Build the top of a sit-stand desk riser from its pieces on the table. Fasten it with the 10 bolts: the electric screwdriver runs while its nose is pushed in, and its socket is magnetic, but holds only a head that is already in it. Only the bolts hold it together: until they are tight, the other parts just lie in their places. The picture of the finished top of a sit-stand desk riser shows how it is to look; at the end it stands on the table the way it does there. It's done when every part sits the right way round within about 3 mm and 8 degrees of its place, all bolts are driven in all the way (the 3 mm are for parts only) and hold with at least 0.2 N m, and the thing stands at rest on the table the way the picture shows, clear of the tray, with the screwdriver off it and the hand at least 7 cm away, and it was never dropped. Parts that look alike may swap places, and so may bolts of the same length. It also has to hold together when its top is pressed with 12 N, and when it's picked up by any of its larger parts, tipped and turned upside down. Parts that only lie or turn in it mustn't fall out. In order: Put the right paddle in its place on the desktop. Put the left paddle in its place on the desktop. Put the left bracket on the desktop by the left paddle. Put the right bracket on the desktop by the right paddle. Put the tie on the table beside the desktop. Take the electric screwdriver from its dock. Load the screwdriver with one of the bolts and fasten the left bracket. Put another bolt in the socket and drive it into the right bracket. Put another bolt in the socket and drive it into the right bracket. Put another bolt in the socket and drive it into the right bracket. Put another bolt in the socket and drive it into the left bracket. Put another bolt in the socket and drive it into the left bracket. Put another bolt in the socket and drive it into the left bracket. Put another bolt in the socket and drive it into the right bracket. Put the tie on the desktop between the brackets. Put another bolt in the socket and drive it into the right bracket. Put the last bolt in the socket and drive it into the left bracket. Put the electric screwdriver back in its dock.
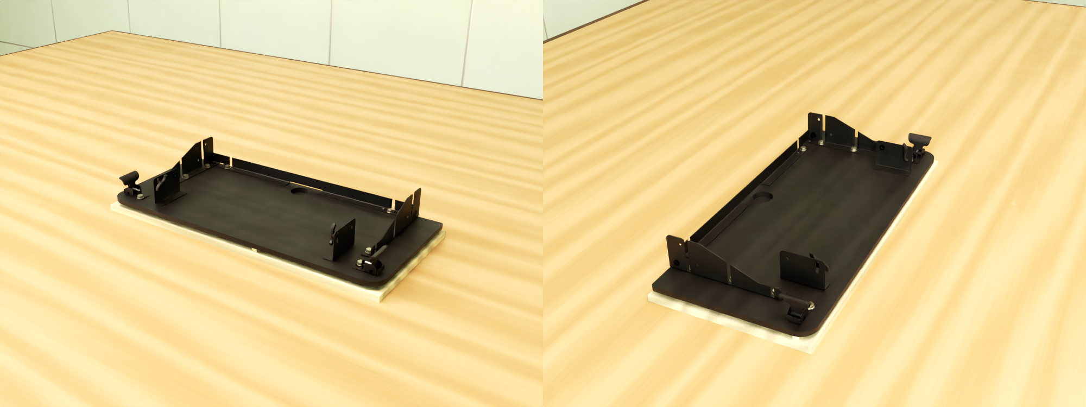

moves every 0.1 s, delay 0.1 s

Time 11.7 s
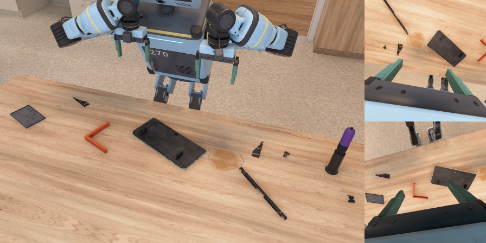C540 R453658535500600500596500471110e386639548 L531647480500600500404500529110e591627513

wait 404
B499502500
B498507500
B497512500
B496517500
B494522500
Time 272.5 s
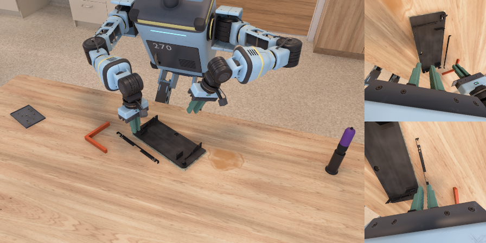C540 R457712485501600500433501426010e413658549 L512693494458591507418465455022e603644526

hold
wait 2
B500502500
B500507500
B500514500
B500520500
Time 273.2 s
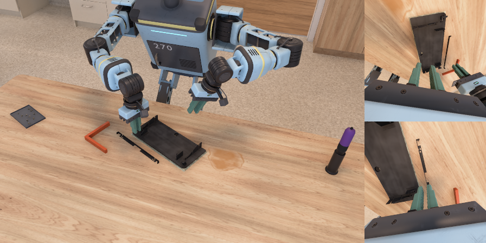C540 R458712485501600500433501426010e414658548 L514693493458591507418465455022e604644526

B499525500
B499529500
B500532499
B500534499
B499534500
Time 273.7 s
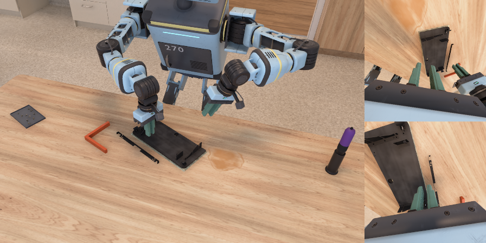C540 R473712481501600500433501426010e428658544 L528693489458591507418465455022e618644522

B499533500
B499532500
B500530500
B500525500
B500521500
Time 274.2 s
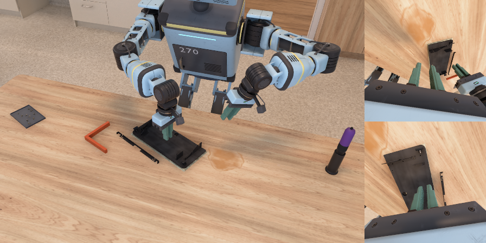C540 R491712476500600501433501426010e445658539 L546693484458590507418465455022e635644516

B500515500
B500509500
hold
R499500500
hold
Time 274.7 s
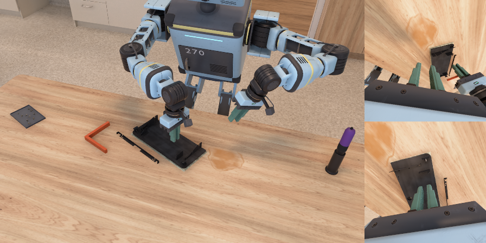C540 R496712474500600501433501426010e452658537 L551693482458590507418465455022e642644514

hold
hold
hold
hold
hold
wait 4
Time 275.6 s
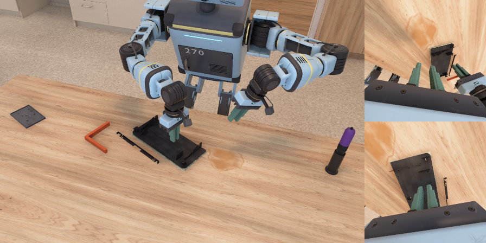C540 R496712474501600501433501426010e452658537 L551693482458591507418465455022e642644514

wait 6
L501499500
L507494498500501499500
L514487496499501498500
L523479494498502497500
L531473493498503496505
L537473492498503496500
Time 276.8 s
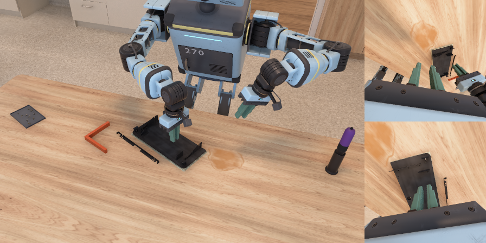C540 R496712474501600501433501426010e452658537 L559686480461592506416467458023e645643517

L540475491498503495506
L543479489498504494500e511493512
L546482488498504494507
L548484489498504494500
L548486489498504494506
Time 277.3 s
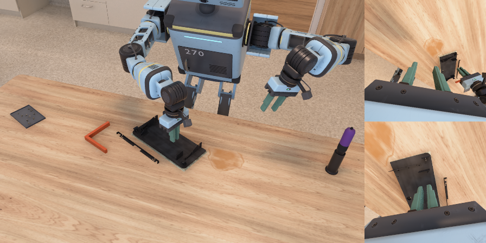C540 R496712474501600501433501426010e452659537 L582674475471595505410474465040e652640524

L550489488498504493500
L550491487498505493507e508497509
L550494487498505494500
L549497488498504494504
L550501489498504493500
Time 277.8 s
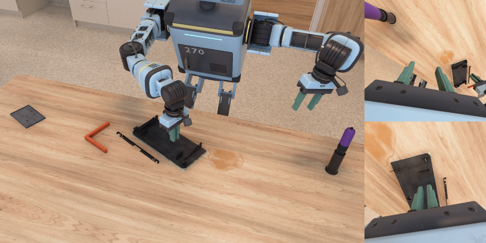C540 R496712474501600500433501426010e453657537 L610668468482598503405483473057e657639529

L549500488498504493500
L549504487498504493500
L548508486498505493500
L546513487499504493500
L543517488499504494500
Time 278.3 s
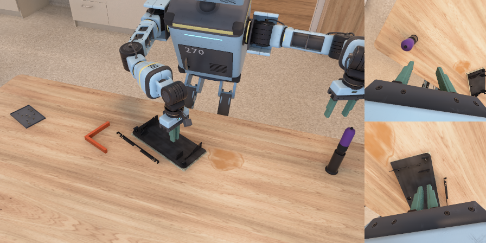C540 R496712474501600500433501426010e452658537 L637671462494600502402494482057e659641531

L534516491499503495500
L523513495499502496500
L511508497
hold
L500500499
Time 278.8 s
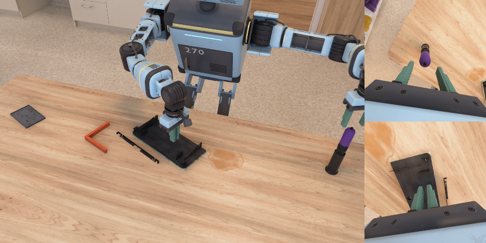C540 R496712474501600500433501426010e452658537 L651677459500600501401500486057e659643532

hold
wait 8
L501504500
L501511500
L501518499
L501524499
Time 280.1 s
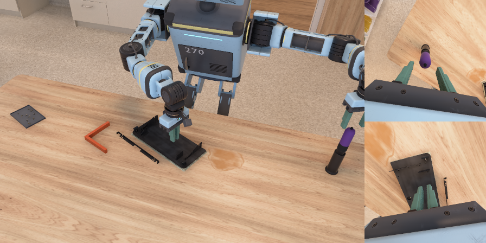C540 R496712474501600501433501426010e452658537 L651679459500600501401500486057e660644532

L500526499e503503504
Re499502499 L500526499
L500523499e502504502
Re499502500 L501519500
L500512500e502499503
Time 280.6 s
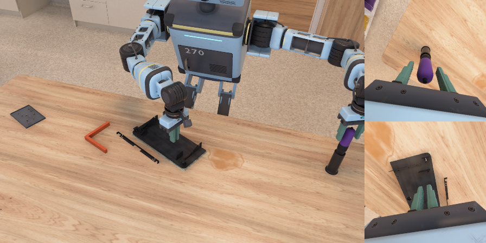C540 R496713474500600501433501426010e452658537 L651693458500600501401501486057e661647533

L500514502500500500500
L499507500
hold
hold
L500499500500500500485
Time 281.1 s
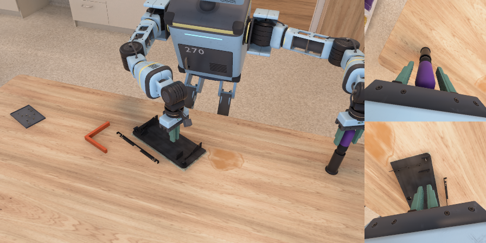C540 R496712474500600501433501426010e453658537 L651698458500600501401500486057e661647534

hold
hold
hold
L500500500500500500483
hold
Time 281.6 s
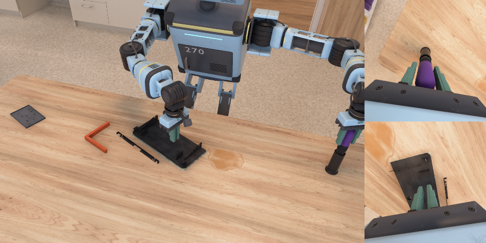C540 R496712474501600501433501426010e453657537 L651698458500600501401500486042e661647534

hold
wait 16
L500498500
L500491500
L500482500
L500473499
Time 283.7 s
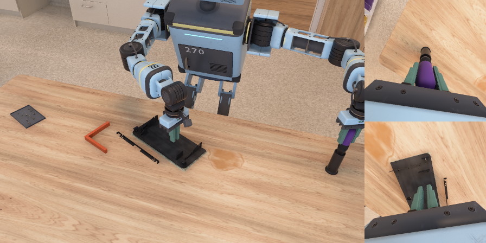C540 R496712474500600501433501426010e453658537 L651696458500600501401500486034e661647534

L500467499
L499460499
L499456500
L498455500
L498459500
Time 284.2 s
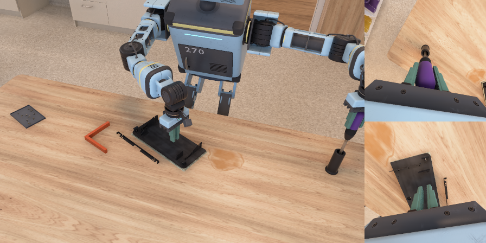C540 R496712474500600501433501426010e453657537 L651676458500600501401500486034e659643532

L500468499
L501478499
L500489500
hold
hold
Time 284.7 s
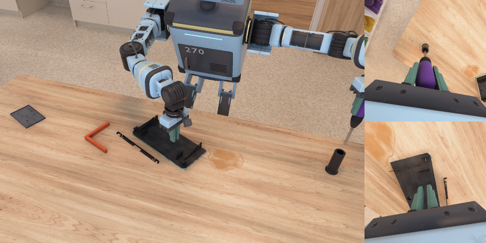C540 R496712474501600501433501426010e453657537 L651663458500600501401500486034e656638528

hold
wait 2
B504497500
B512490500
B521481500
B529475500
